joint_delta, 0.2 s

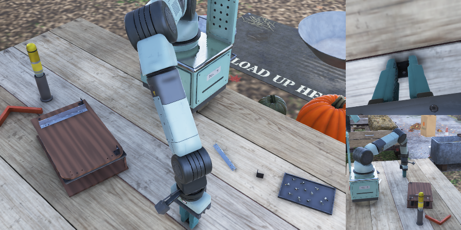R joints -30 70 25 80 -38 39 -110, 398 364 16, -1 0 -100, 0 -100 0, 19. Camera 835 708 871, -56 -51 -66, -67 75 -1

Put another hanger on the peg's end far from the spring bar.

R501493500506502501505481
